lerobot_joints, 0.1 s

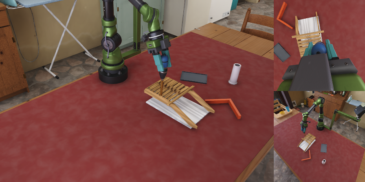R joints -26 -4 -30 115 -14 52 -20, 395 -27 241, 42 0 -91, 5 -100 2, 40. Camera 985 -755 771, -59 56 -58, 69 73 1
{"j1.pos": -25.8, "j2.pos": -4.2, "j3.pos": -29.5, "j4.pos": 115.2, "j5.pos": -13.9, "j6.pos": 51.7, "j7.pos": -20.4, "grip.pos": 43}

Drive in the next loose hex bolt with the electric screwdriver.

{"j1.pos": -25.8, "j2.pos": -4.0, "j3.pos": -29.7, "j4.pos": 115.5, "j5.pos": -13.3, "j6.pos": 51.2, "j7.pos": -20.5, "grip.pos": 0}
